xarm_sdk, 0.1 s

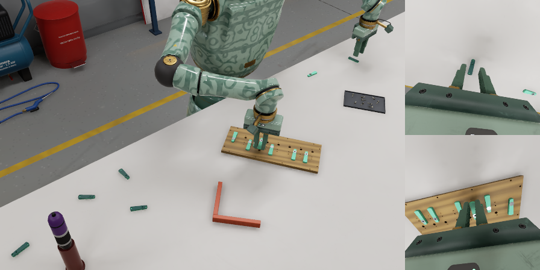R 533 -299 801, -1 0 -100, -82 -57 0, 13. L 382 411 809, 0 0 -100, 7 -100 0, 30. Base. Camera 1151 -1011 1704, -58 45 -68, 61 79 1
right.set_servo_cartesian([532.9, -299.0, 801.5, 179.7, 0.2, -55.0])
right.set_gripper_position(100)
left.set_servo_cartesian([382.1, 411.4, 808.7, 179.7, 0.1, 4.0])
left.set_gripper_position(229)
base.move(0.0, 0.0, 0.0)

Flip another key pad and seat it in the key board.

right.set_servo_cartesian([533.4, -299.0, 798.9, 179.7, 0.2, -55.0])
right.set_gripper_position(77)
left.set_servo_cartesian([382.3, 411.0, 804.7, 179.7, 0.1, 4.0])
left.set_gripper_position(214)
base.move(0.3, 0.0, 0.0)
